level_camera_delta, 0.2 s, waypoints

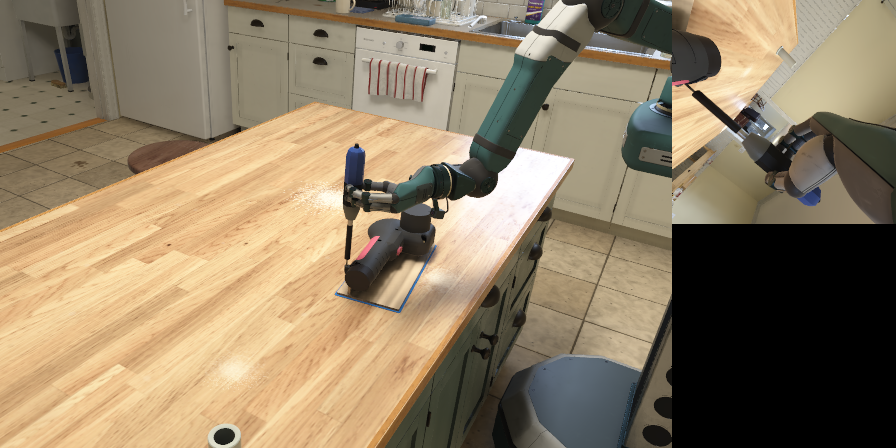R 54 438 948, -96 -1 28, -28 -2 -96, 26, tips 16 24 124, 24 66 125, 6 66 125. Base. Camera 653, 2 47 88, 100 -4 0

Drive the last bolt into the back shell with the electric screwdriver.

R500497500500500500485t502529490i498486496m500486494 B500500500
